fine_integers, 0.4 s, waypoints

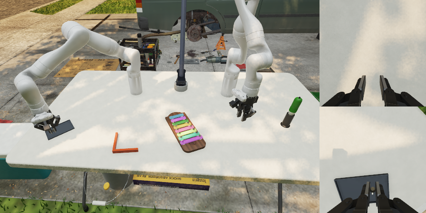R 529 -711 62, -9 -7 -99, 58 -81 0, 11. L 420 320 111, 0 -1 -100, -91 -41 0, 30. Camera 1208 -29 790, -78 -9 -62, -9 100 -3
52911,-71083,6181,29552,9447,-1694,1072,42021,31952,11057,26301,-17110,53,2988

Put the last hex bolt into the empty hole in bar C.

53393,-55960,9627,26557,16075,-1031,708,42021,31950,11061,26301,-17113,49,2988
